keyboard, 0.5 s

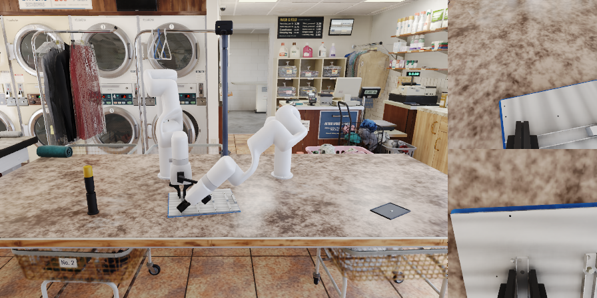R -204 592 1339, 0 100 0, 99 0 11, 11. L -178 588 1186, -73 69 2, 5 2 100, 0. Camera 627, 0 27 96, 100 0 0

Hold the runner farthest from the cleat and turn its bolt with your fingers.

R> d3 e1 x11
